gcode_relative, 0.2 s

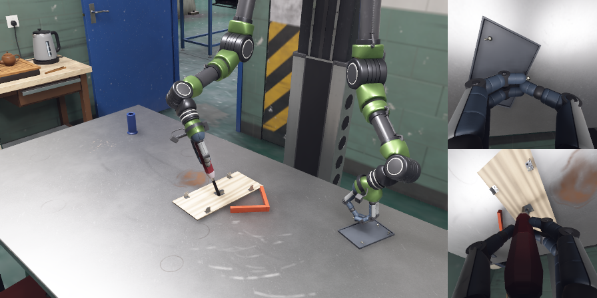R 520 -58 150, -18 25 -95, -51 -85 -13, 19, tips 0 -18 144, 12 19 146, -12 17 145. L 316 405 34, 9 -11 -99, -3 -99 10, 0, tips 0 5 128, 12 -4 130, -12 -3 130. Base. Camera 1408 800 836, -67 -59 -46, -67 75 2

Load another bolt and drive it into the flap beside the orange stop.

T1 G91 G1 X7.5 Y-9.7 Z-2.5 A4.0 B2.8 C0.0 S3.9
T2 G91 G1 X6.8 Y-18.8 Z2.2 A-1.7 B-3.3 C0.4 S0.0
